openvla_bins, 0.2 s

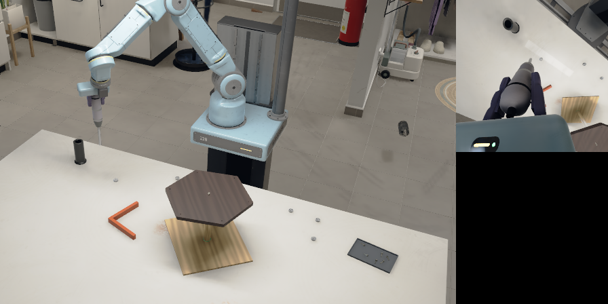R -458 -183 1912, -17 64 75, 91 -19 37, 34. Base. Camera 1266, 6 -83 -56

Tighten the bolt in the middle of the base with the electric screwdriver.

156 138 105 127 140 136 0 128 128 128
